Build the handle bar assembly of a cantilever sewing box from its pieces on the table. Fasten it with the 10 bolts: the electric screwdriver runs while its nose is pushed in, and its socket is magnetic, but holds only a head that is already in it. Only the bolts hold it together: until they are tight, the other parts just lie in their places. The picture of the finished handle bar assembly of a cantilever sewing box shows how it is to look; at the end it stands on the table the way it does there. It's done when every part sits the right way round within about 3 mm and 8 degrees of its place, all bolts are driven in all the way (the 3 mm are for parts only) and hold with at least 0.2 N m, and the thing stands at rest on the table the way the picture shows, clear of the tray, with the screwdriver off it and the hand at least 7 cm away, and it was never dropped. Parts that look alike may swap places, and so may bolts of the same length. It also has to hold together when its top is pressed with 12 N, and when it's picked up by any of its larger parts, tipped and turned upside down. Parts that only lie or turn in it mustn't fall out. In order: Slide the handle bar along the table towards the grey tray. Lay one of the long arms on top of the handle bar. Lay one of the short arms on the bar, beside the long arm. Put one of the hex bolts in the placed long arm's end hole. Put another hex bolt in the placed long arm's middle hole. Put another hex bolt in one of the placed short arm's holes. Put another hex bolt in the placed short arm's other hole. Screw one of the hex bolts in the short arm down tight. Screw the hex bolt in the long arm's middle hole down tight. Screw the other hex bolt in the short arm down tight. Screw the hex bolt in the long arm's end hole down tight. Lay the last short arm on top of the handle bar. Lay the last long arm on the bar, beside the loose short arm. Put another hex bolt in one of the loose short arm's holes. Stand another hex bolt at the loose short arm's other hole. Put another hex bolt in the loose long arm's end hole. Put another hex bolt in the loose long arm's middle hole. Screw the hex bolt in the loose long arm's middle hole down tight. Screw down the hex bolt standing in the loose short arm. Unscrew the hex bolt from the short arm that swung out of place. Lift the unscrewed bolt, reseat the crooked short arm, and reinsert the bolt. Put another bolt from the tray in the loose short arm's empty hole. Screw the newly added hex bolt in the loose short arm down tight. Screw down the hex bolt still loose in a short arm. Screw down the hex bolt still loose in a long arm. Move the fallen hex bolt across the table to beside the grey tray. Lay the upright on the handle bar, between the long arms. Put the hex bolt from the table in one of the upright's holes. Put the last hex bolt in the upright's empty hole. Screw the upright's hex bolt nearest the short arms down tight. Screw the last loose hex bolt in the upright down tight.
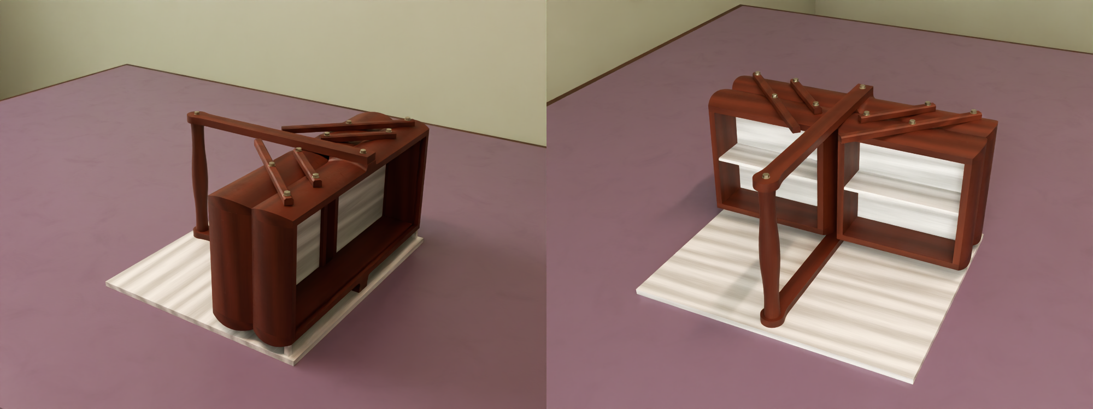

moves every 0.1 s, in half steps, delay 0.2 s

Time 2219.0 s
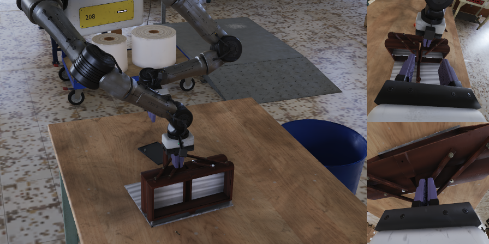C527 R502749656496600500401496485005e441653634 L490723692534538414407499463054e548686766

R503500503501620498500
R503500500501620498500e492512501
R503500500500618500500
R501500498500618500500
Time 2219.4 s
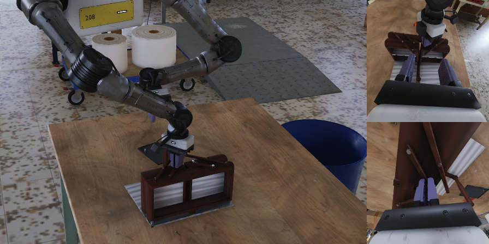C527 R503749657498600504427496568005e440655633 L490723692534538414407499463054e548686766

R501500498500620500500e490514499
R501500498500620500500
R501500498500620500500
R500500500498620499500e489516501
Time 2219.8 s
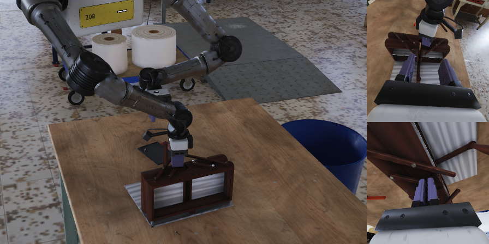C527 R506749657501600504519496598005e438659634 L490723692534538414407499463054e548686766

R500500500500620500500
R500500500500620500500
R500500500500618500500e488518505
R502502501501618498500
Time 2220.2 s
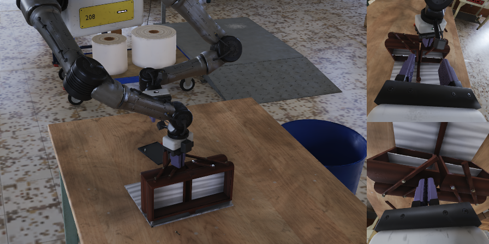C527 R506749655504600501583496556005e435663634 L490723692534538414407499463054e548686766

R502502501501620498500e488520505
R500502503500620500500
R502502504500620500500
R503502503498616499514e488524511
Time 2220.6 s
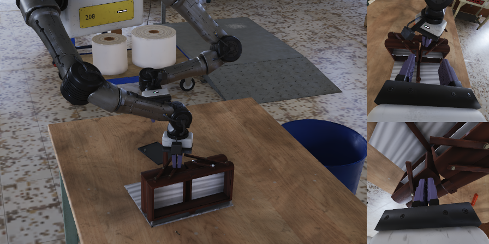C527 R505749653503600498592496460005e432667636 L490723692534538414407499463054e548686766

R504502501498548499505
R503500500501452498500
R503498500501396498500e512476489
R498498499500382500500
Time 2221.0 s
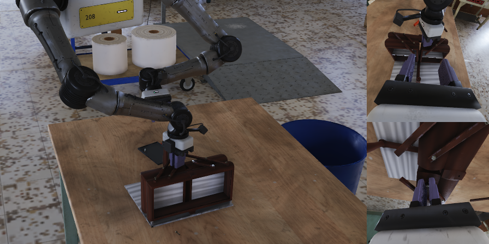C527 R505749653503600497582496443017e431670637 L490723692534538414407500463054e548686766

R500496500500380500500
R500498500500380500500e514476493
R500498500500380500500
R501500498500382500500
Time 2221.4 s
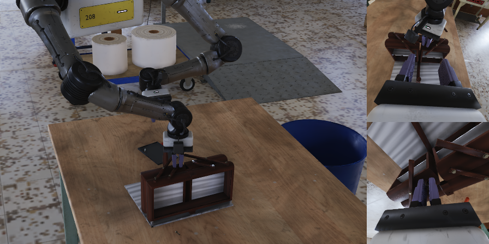C527 R506748655505600500596495529010e434664634 L490723692534538414407500463054e548686766

R500500500500380500500e514480496
R499500502499380502500
R500498500499380502500
R500500500500380500500e513480498
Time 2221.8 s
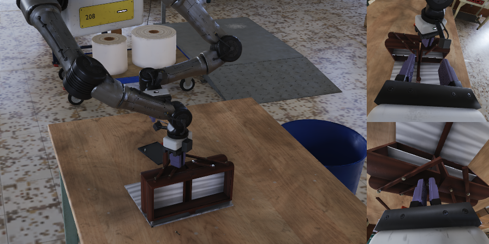C527 R506748657502600504527496596010e436660634 L490723692534538414407500463054e548686766

R500500500500382500500
R500500500500382500500
R499500502502380501500e511484499
R500500500500380500500
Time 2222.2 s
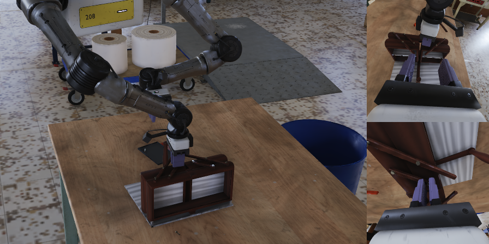C527 R504748657499600504441496581010e439656633 L490723692534538414407500463054e548685766

R501500498500382500500
R500500500500380500500e511486502
R499500502500380500500
R500500500500382500500
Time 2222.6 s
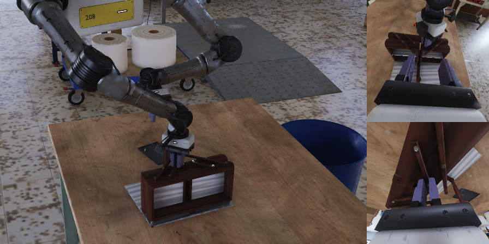C527 R503748656496600502401496516010e441653633 L490723692534538414407499463054e548686766

R500500500500382500500e509488502
R500500500500380500500
R500500500500380500500
R500502500500380500490e507492501
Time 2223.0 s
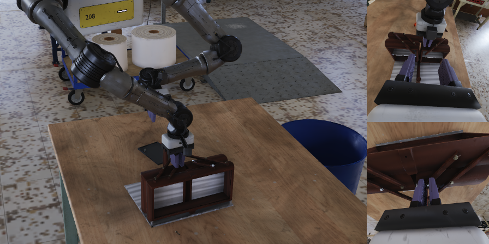C527 R502748655497600498434496425010e443651634 L490723692534538414407500463054e548685766

R500502500500380500500
R500502500500382500500e507490501
R500500500500418500500
R500500500500464500500
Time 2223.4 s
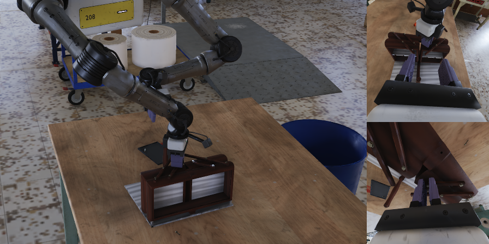C527 R503749654499600496506496400007e444650634 L490723692534538414407499463054e548686766

hold
hold
hold
hold
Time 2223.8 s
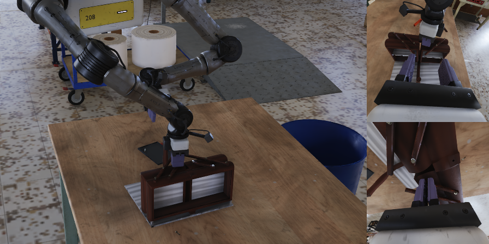C527 R504749653500600496522496403005e445649634 L490723692534538414407499463054e548686766

hold
hold
hold
hold
